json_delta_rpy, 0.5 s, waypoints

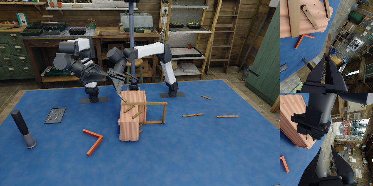R 347 -186 341, 34 85 -40, 9 39 92, 28. L 362 -120 255, 79 -36 -50, 57 12 81, 7. Camera 1113 -135 744, -82 14 -55, 15 99 2

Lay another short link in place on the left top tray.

{"right": {"position": {"x": 14.1, "y": 44.9, "z": -59.1}, "rotation": {"roll": -8.1, "pitch": -9.0, "yaw": 21.5}}, "left": {"position": {"x": -38.5, "y": 18.2, "z": -14.7}, "rotation": {"roll": 26.8, "pitch": 2.6, "yaw": -17.8}, "grip": 0.00}}
